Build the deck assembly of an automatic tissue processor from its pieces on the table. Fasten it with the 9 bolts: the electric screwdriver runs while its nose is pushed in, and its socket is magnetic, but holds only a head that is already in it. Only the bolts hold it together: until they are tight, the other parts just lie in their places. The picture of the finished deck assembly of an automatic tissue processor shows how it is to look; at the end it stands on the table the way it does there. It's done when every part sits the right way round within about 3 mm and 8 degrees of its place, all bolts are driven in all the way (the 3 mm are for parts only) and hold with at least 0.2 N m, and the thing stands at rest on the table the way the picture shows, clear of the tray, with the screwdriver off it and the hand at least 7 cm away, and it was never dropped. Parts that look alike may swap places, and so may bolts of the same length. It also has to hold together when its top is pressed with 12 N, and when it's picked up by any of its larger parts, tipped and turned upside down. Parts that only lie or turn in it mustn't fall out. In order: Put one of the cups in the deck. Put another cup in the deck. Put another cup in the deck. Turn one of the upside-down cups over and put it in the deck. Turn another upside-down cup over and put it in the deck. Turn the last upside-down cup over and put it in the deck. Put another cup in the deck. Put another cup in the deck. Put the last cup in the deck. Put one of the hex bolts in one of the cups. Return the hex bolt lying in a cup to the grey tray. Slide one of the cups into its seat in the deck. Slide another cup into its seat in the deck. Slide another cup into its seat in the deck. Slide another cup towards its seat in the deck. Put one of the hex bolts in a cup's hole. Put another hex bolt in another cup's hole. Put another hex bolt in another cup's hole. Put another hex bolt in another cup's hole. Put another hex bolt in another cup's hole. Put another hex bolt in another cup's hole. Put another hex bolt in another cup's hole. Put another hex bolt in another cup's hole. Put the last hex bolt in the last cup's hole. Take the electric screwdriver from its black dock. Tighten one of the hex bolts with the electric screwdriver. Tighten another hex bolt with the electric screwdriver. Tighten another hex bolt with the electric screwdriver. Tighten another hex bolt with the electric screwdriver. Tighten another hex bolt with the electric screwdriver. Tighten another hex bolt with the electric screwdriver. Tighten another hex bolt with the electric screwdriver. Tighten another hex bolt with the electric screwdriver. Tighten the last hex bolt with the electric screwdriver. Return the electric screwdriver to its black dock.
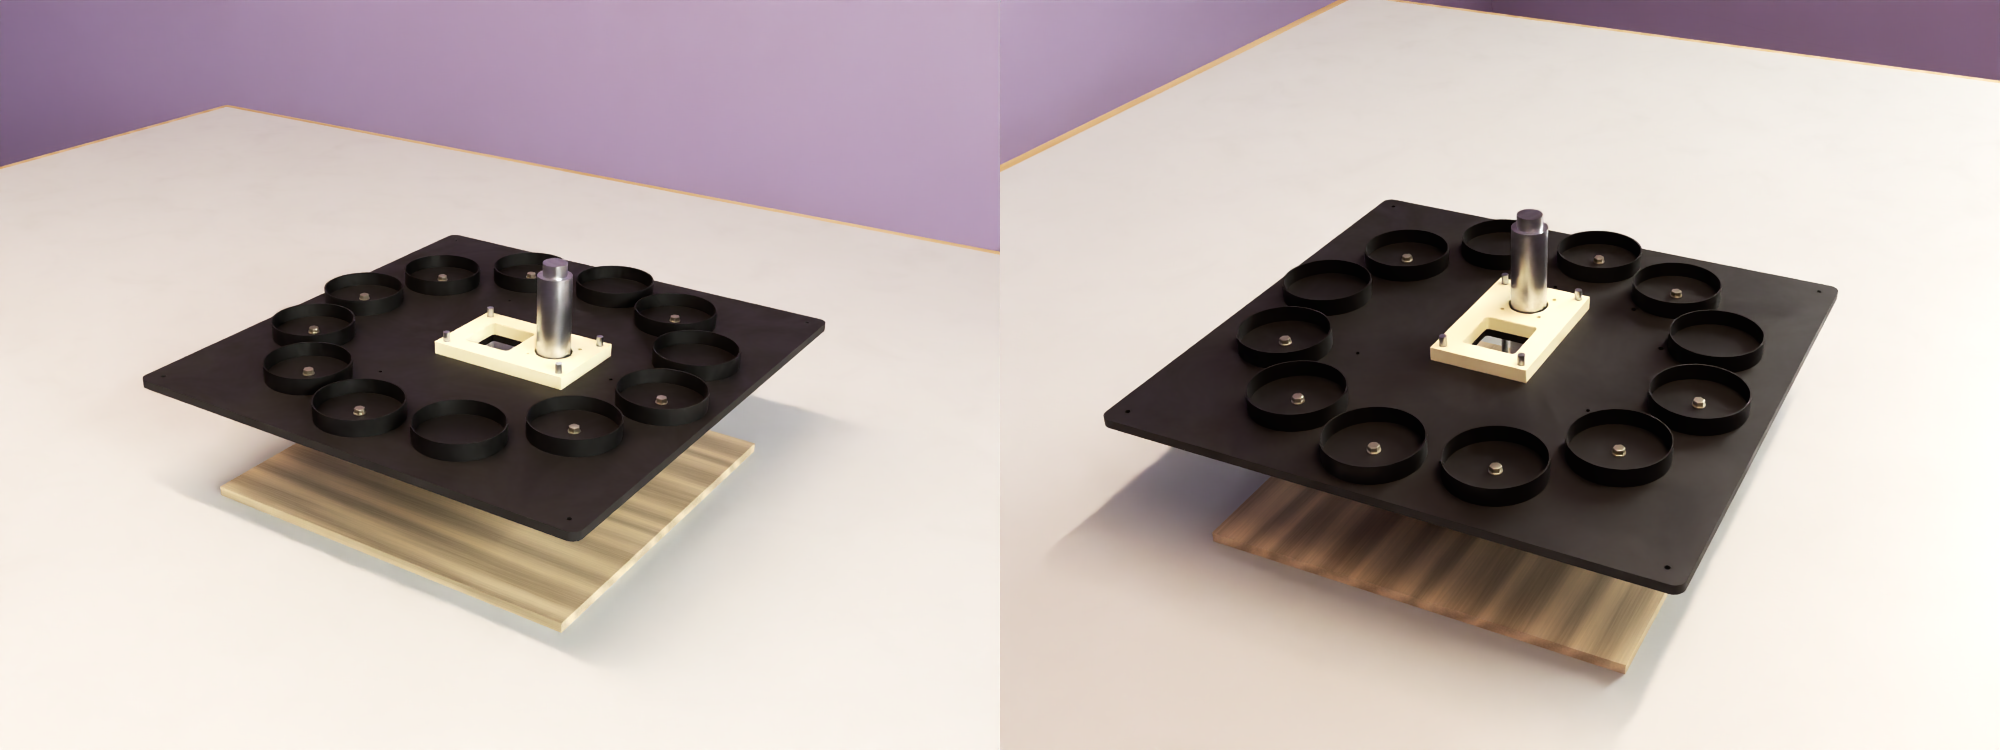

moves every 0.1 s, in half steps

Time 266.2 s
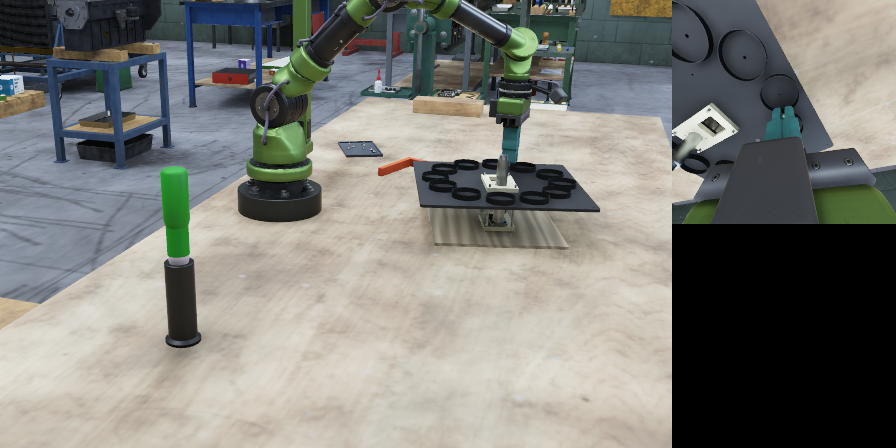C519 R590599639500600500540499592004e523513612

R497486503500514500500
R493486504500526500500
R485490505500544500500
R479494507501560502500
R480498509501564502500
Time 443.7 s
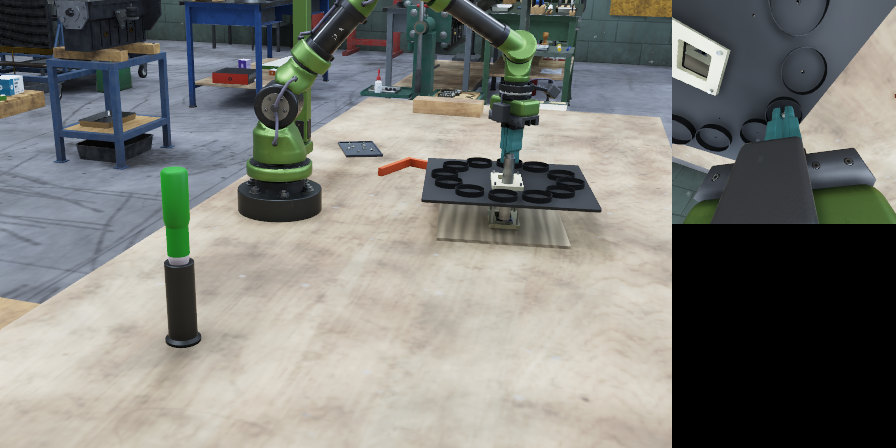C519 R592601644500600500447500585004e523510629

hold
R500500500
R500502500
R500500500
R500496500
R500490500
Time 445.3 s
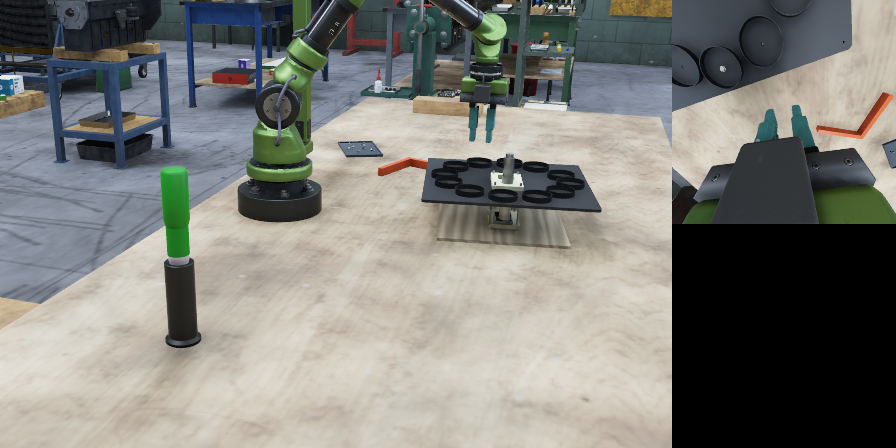C519 R579595669500600499402500521023e517505635

R446508588498414501500
R443512587500416500500
R443514585500416500500
R442516583497416499500
R442518583499416498500e512512523
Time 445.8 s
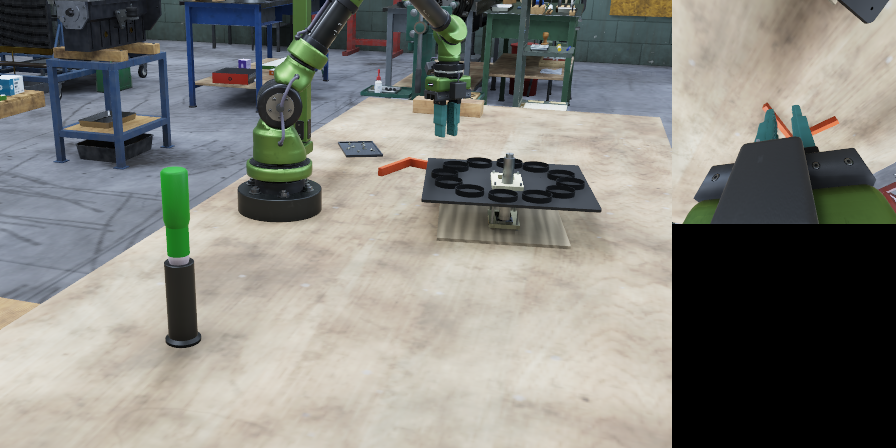C519 R563599693502600497418500442023e517506642

R442518583500418500500
R439518580500418500500
R437518581499418498500
R436522579499418498500
R436522577502418499500
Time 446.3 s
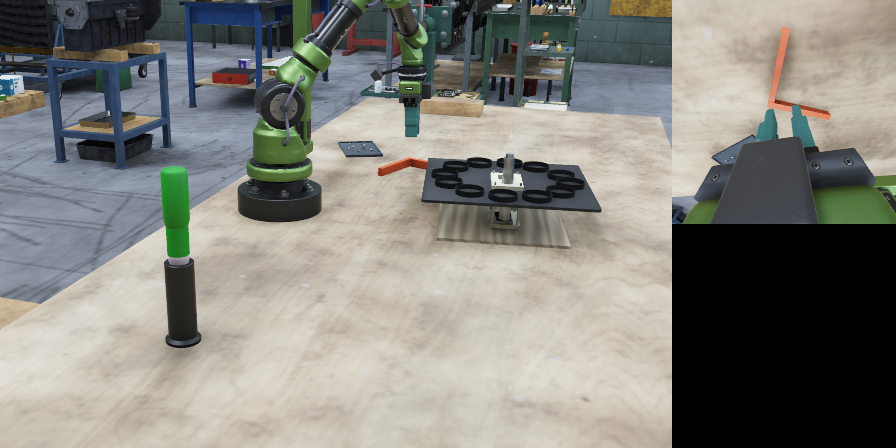C519 R546604716505600499484499401023e520510652

R433524576502416499500
R432526574501416497500e513530544
R429528571501418497500
R429530569502420499500
R432532566502422499500
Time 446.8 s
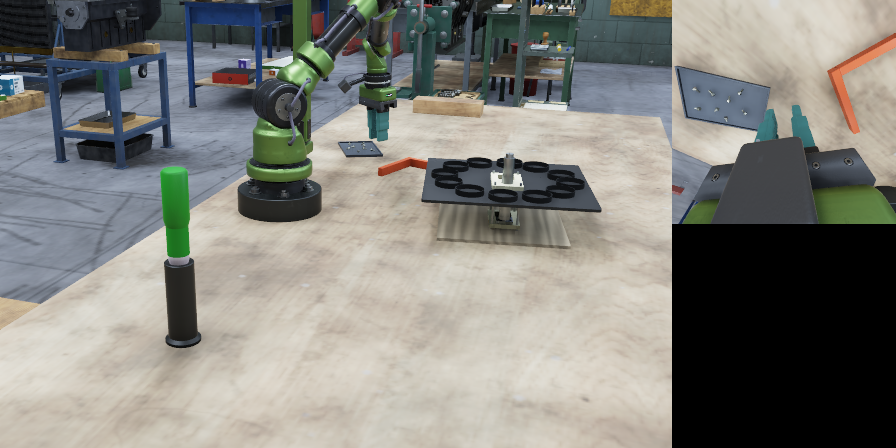C519 R527612736505600503560500420023e523519665

R439532557502430499500
R454532543502446499500
R470528529502464499500
R486520515502482499500
R496514506500492500500
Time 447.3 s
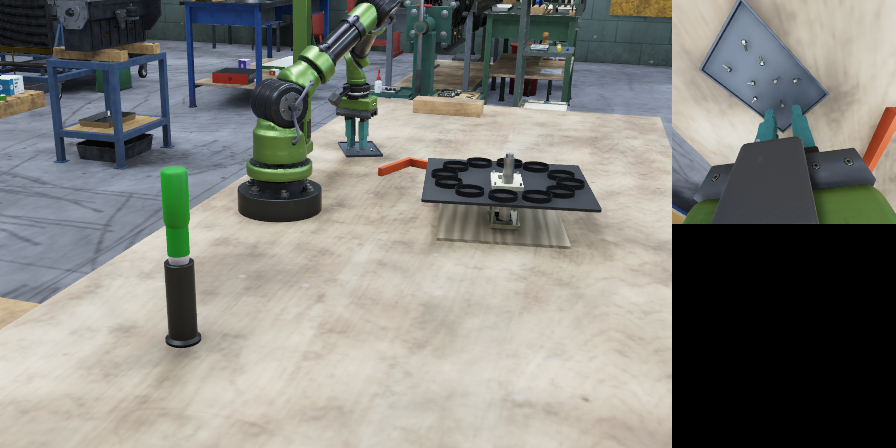C519 R516620747503600506589500454023e523526675

hold
hold
hold
hold
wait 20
R498502501500502500491
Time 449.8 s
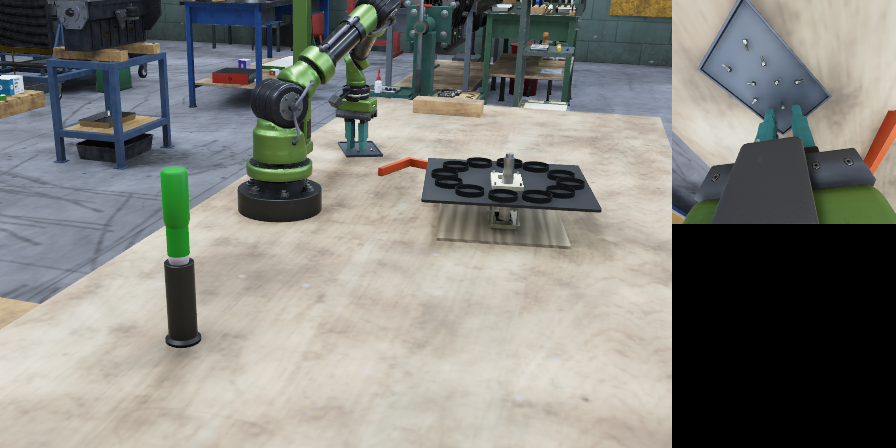C519 R516620747503600506589500455023e523527675

R498504501e506506500
R497506499500502500500
R499510498
R500510500
R500508500
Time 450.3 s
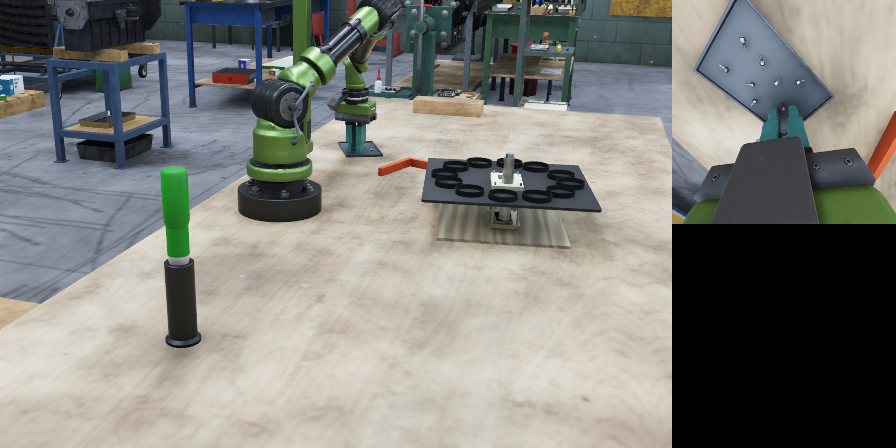C519 R515623747503600506589500454014e524528675

R502504499
R502502499
R500502500
R500502500500500500485
hold
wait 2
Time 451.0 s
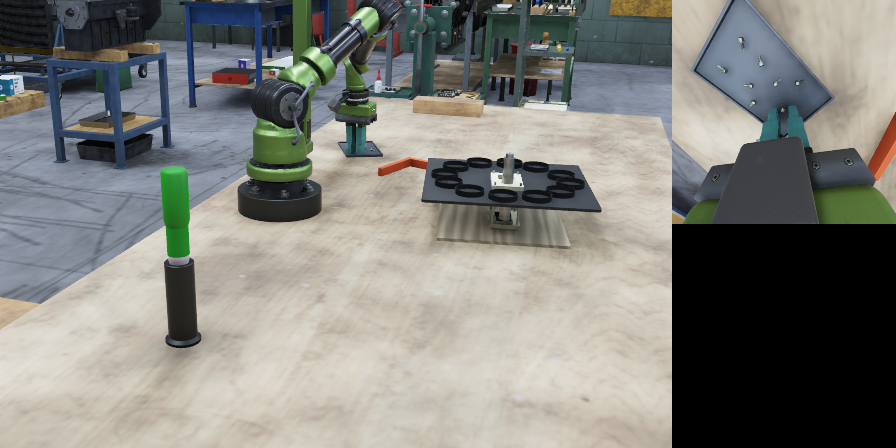C519 R515623746503600506589500454013e524528676

hold
hold
hold
hold
hold
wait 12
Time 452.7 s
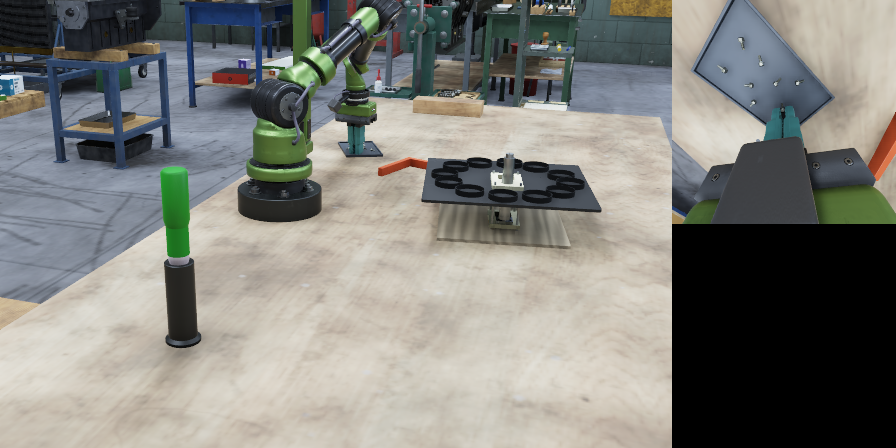C519 R515623747503600506589500454006e524528676

hold
hold
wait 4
R500498500
R500496500
R500490500
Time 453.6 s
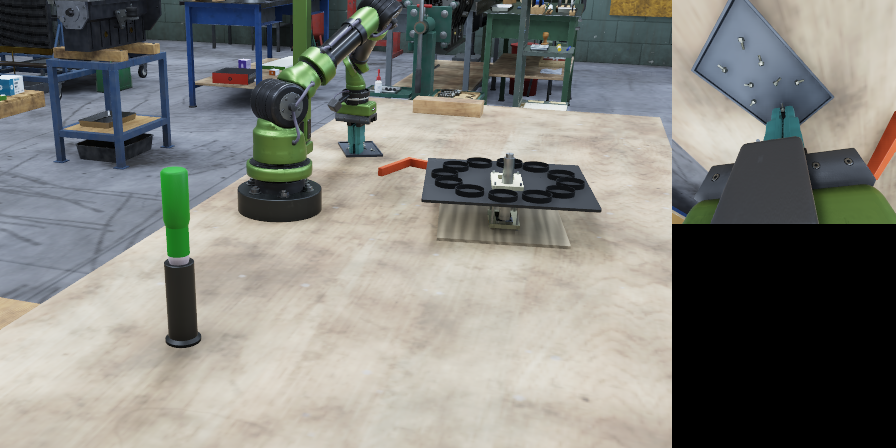C519 R515623746503600506589500454006e524528675

R500482500500502500500
R505476496498508501500
R515474488497514503500
R531470474493528504500
R547468458490542508500
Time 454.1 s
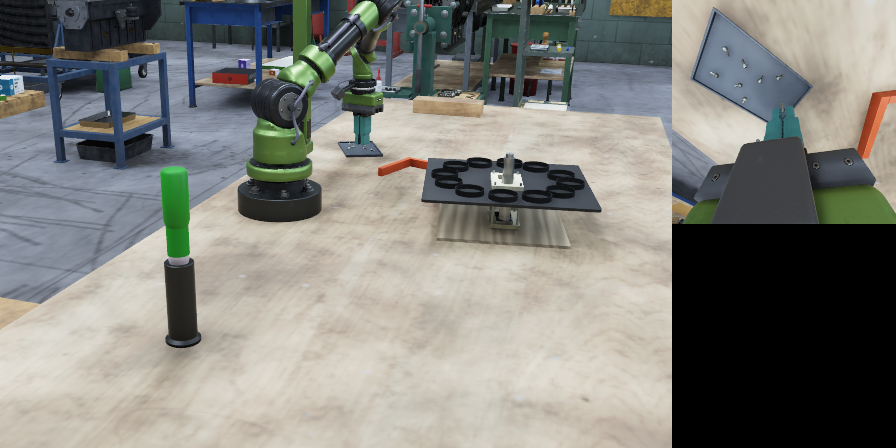C519 R520615742501600502580500440006e523524672

R560468446489554510500
R567468437488564515500
R571470429487568517500e524490447
R573472429489566518500
R572472427492566520500
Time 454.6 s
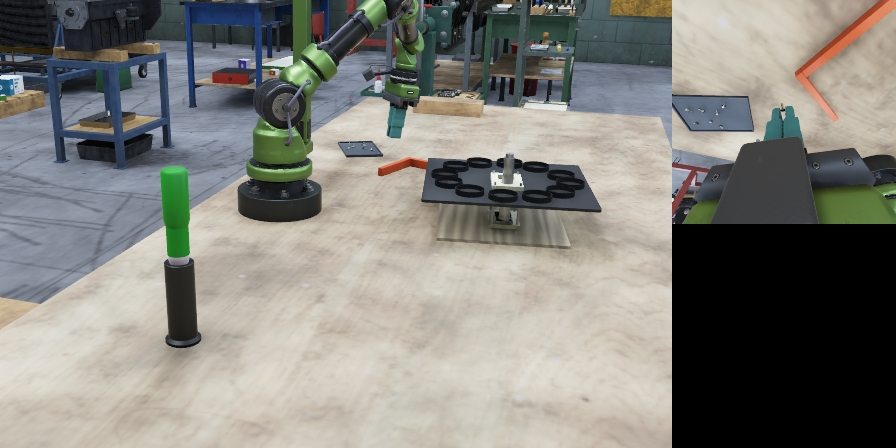C519 R539607724484599496530501405006e528521658

R571472423494568519500
R569474423498568520500
R567478424501568521500
R566478420503568520500e511496427
R567478418505566520500
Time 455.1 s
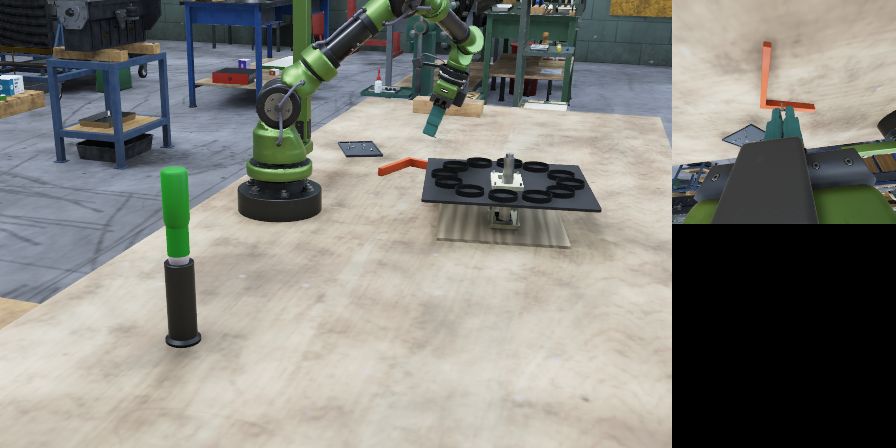C519 R558600702467594512465500406006e532518640

R565482418508566518500
R563486417510568516500
R560486416513568514500
R558486417515568514500
R558488417517568511500e478496425
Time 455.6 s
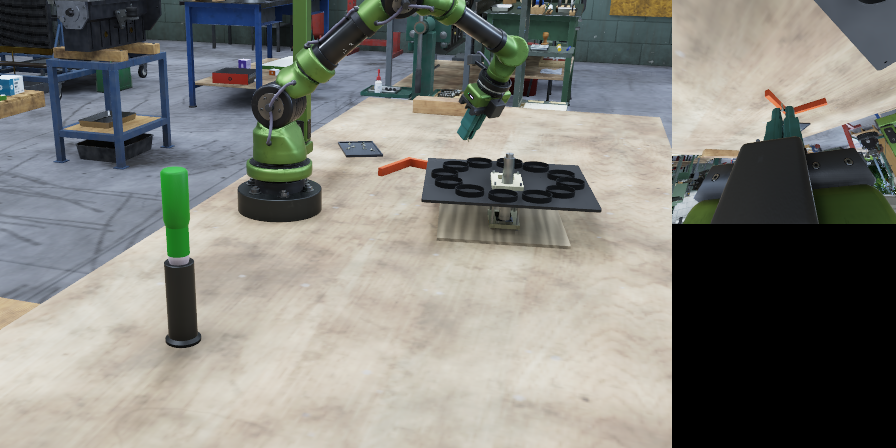C519 R573596681471586541419500442006e529516620

R556488417518566509500
R552490417519566506500
R550494413518566504500
R550494413518564502500
R549494414518564498500
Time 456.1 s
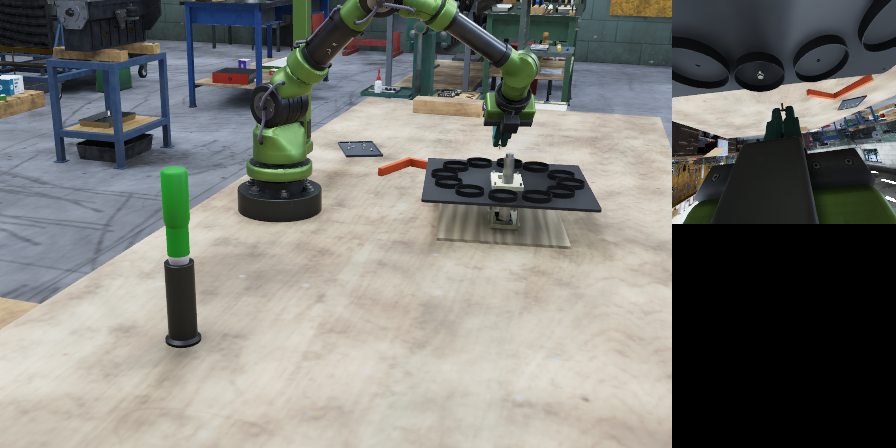C519 R589593655506574567400500508006e520515603

R543496422516560497500
R536500433514552497500e467500460
R527504449511538496500
R517508464507526496500
R509508482503514497500
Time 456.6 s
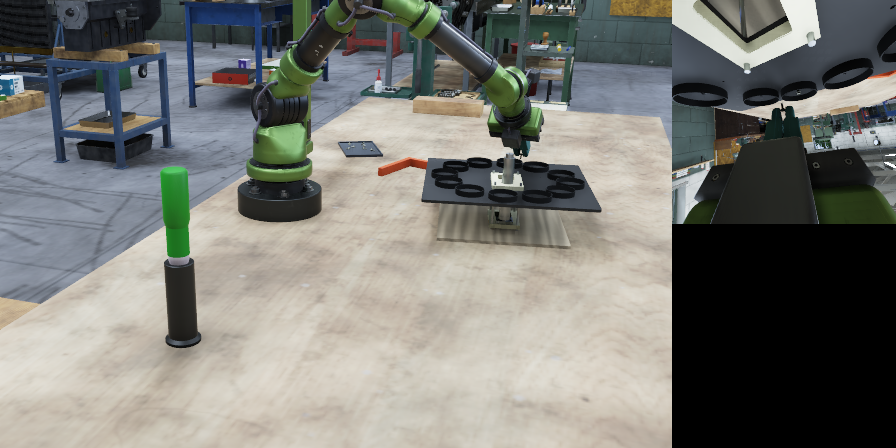C519 R597594641534566567411500545006e512515593

R502508495
R502506499
R500504500
hold
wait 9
R500502500
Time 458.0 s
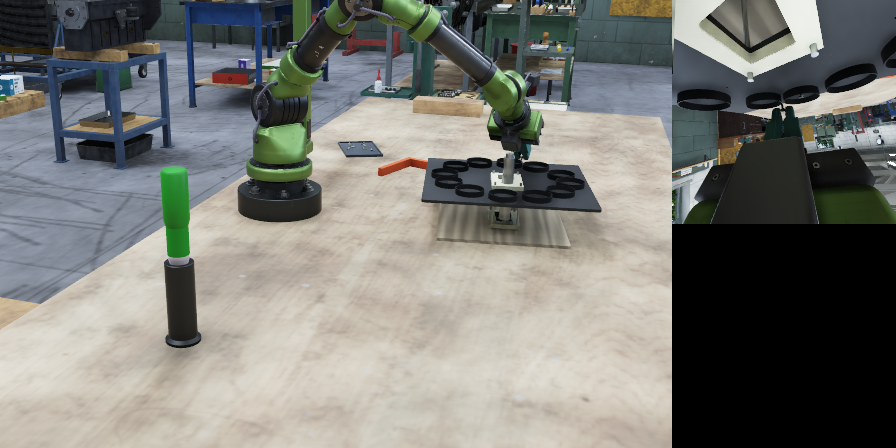C519 R597595640535566566411501546006e512515592

hold
hold
R500500500501502502500
R500502500
R500506500500504500500
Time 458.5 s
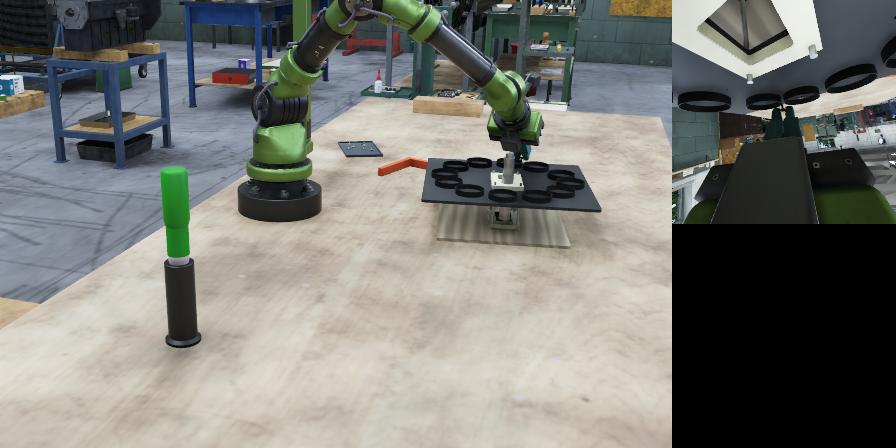C519 R597595640535566566412500547006e512515592

R501508502
R501508504
R502506506
R502502506
R504500507
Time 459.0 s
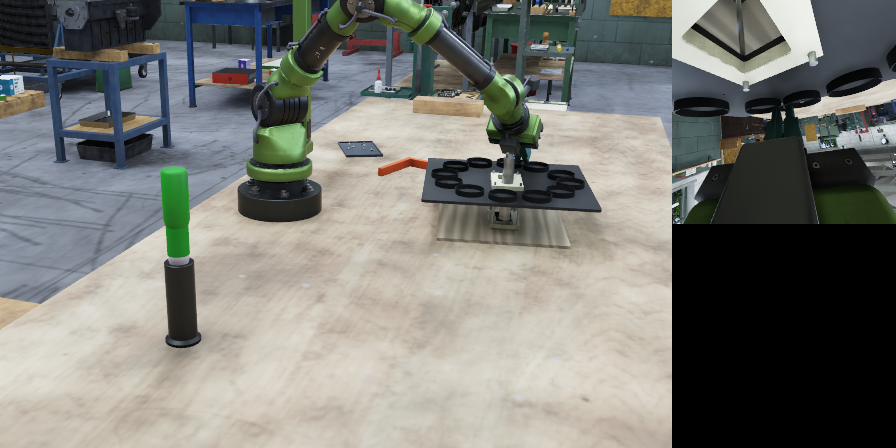C519 R598597641536566566412500548006e513516592

R504500507
R504500505
R501500504
R501500504
R501500504
